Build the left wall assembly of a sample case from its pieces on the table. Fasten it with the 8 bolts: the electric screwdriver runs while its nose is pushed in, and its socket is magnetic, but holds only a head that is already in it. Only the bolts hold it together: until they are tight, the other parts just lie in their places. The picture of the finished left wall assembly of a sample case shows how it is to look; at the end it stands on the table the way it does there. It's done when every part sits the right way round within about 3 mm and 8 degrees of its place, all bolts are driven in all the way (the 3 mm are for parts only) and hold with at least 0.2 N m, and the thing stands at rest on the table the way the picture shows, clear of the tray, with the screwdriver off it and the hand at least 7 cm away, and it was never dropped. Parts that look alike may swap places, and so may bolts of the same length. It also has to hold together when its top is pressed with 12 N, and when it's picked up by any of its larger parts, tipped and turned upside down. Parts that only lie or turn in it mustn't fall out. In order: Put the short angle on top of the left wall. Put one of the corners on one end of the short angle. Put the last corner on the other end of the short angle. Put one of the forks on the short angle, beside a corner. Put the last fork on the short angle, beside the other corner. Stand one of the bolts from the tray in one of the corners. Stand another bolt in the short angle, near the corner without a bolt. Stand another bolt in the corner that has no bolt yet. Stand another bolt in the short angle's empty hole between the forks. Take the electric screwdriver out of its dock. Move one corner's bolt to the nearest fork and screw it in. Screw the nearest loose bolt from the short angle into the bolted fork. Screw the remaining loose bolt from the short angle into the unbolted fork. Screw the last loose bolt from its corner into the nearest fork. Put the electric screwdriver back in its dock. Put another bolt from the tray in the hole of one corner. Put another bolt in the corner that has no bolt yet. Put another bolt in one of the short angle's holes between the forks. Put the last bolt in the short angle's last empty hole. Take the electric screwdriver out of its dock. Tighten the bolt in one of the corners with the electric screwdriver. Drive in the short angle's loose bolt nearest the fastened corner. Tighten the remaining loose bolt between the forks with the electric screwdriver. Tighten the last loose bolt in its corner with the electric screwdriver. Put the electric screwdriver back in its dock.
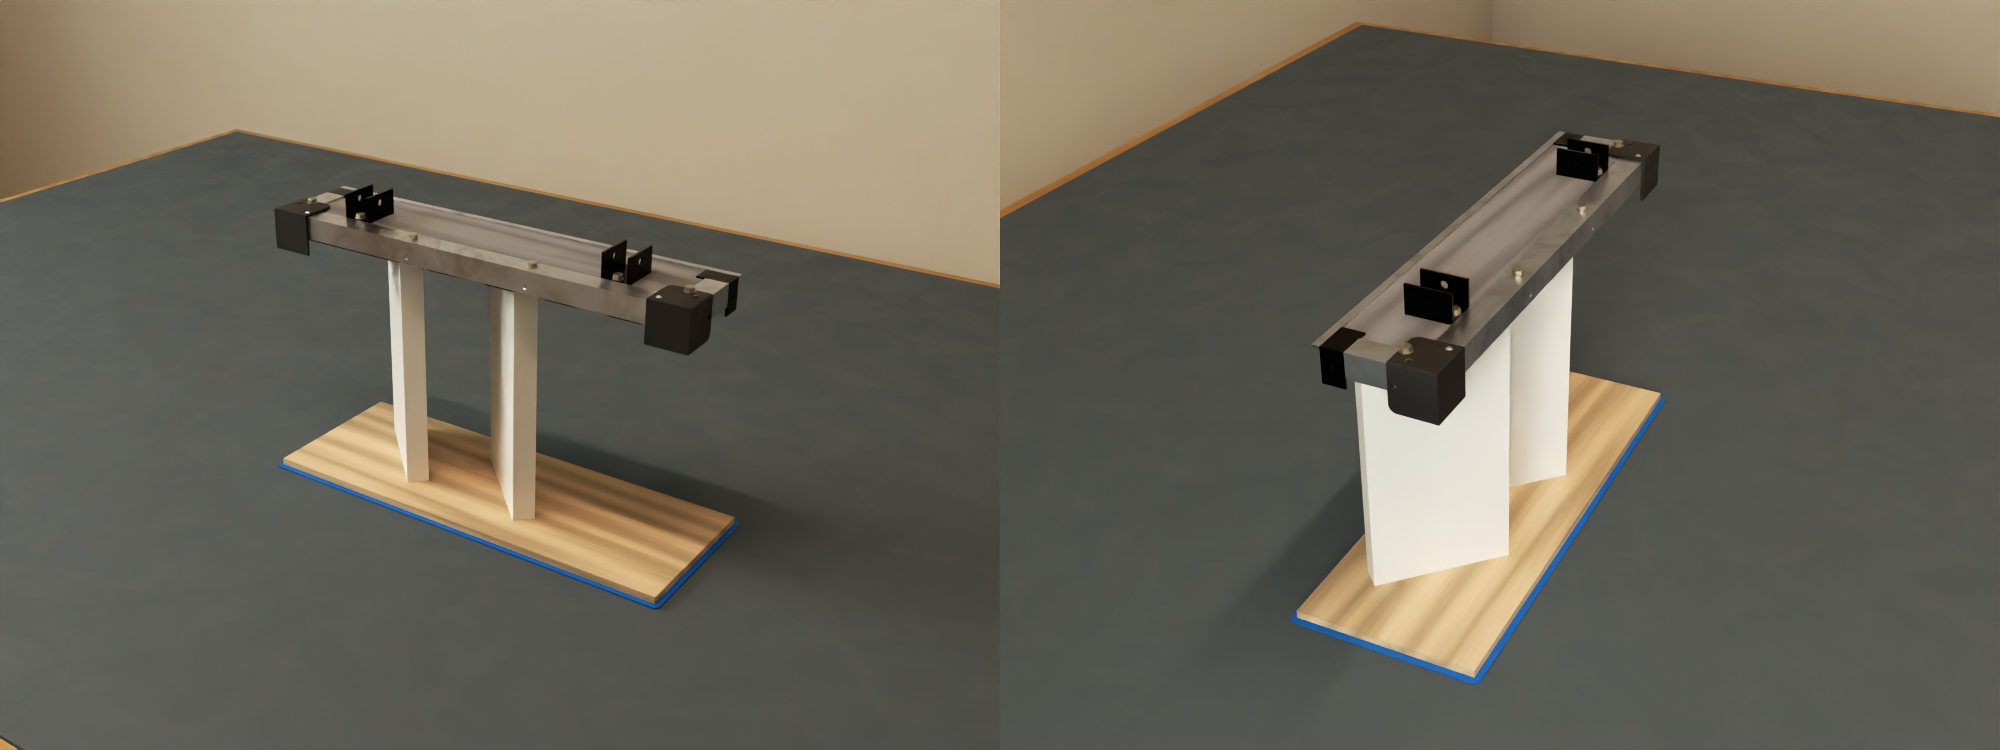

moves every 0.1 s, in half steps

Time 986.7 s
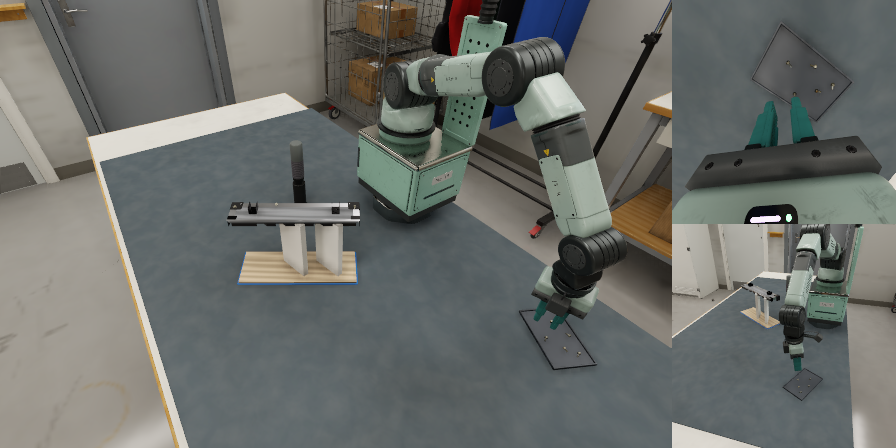C540 R616667366507599509579500439022e584553414

R530544500493488507500
R514532501
R506524500
R499514499
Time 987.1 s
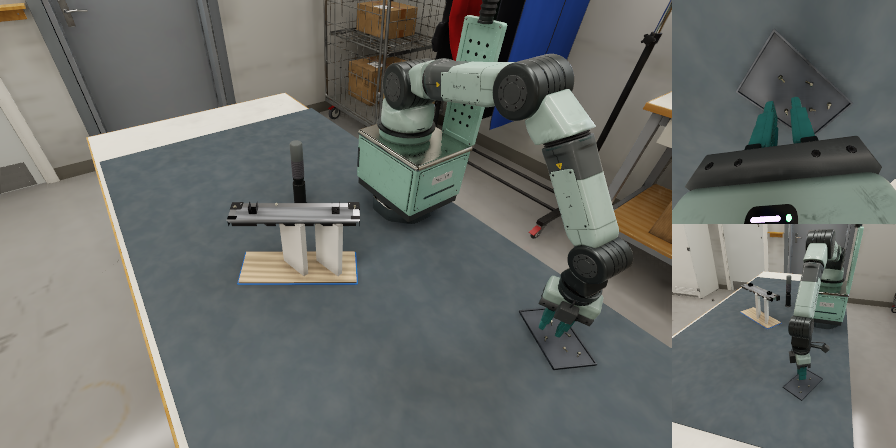C540 R620674366504600506582500443022e589558414

R499510499
hold
hold
hold
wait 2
